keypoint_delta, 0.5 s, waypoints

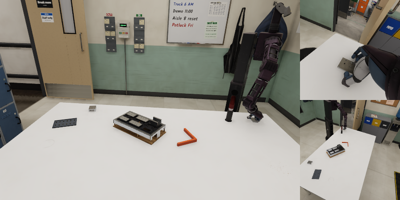R 794 664 1184, 6 92 39, 99 0 -13, 30, tips 13 10 91, 13 69 91, 5 37 62, -8 34 56, -17 32 50. Base. Camera 671, 1 41 91, 100 -2 0

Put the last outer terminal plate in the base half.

R499508499496501500505500499t500499500i499500500m500500500r500500499l500500500 B500500500
